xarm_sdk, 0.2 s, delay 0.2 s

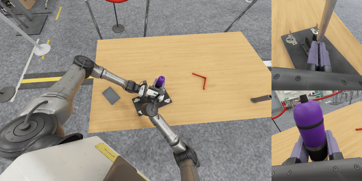R 486 49 1029, 98 18 3, 18 -98 0, 36. L 474 62 853, 34 -91 -23, -94 -35 0, 2. Base. Head 34 68. Camera 207 31 1517, 30 20 -93, 56 -83 0
right.set_servo_cartesian([486.1, 49.0, 1028.6, -8.2, -88.5, -161.5])
right.set_gripper_position(328)
left.set_servo_cartesian([473.6, 61.7, 852.9, -178.9, -76.5, -70.8])
left.set_gripper_position(16)
base.move(0.0, 0.0, 0.0)
head.move(33.9, 68.5)

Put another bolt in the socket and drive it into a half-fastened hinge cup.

right.set_servo_cartesian([486.3, 49.0, 1028.8, -3.1, -88.5, -166.5])
right.set_gripper_position(3)
left.set_gripper_position(97)
base.move(0.0, 0.1, 0.0)
